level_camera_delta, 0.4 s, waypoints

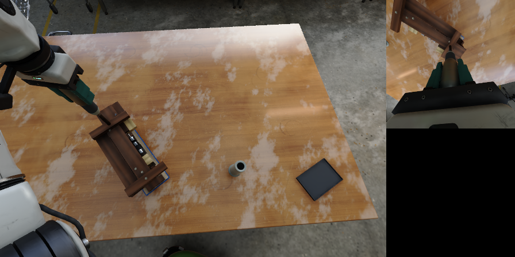R -271 367 231, 1 100 4, -99 0 15, 35. Base. Head 20 68. Camera 705, 0 93 37, 100 0 0

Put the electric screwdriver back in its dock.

R507471495496506501467 B500500500
